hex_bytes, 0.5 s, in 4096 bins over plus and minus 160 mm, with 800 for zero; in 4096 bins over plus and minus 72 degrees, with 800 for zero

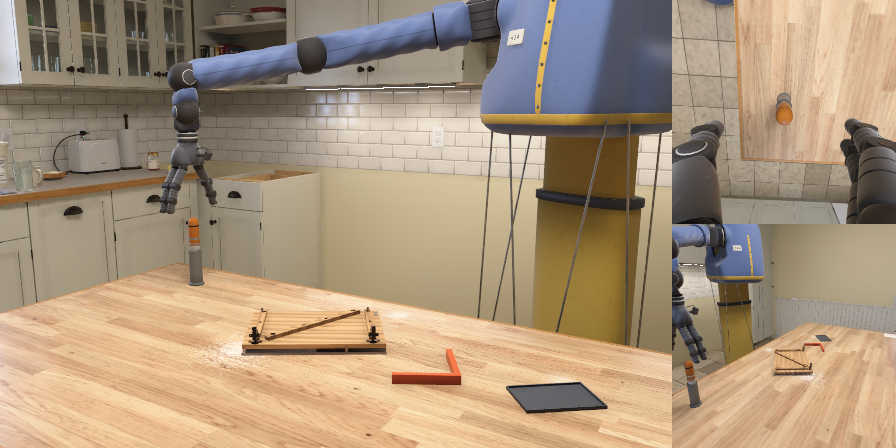R -431 275 1778, 0 100 0, -54 0 -84, 152, tips 0 -91 177, 15 90 178, -15 90 179. Base. Camera 523, 0 19 98, 100 0 0

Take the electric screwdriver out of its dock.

824821A0680A8158013518008D38038006EC8038006FA804802801801
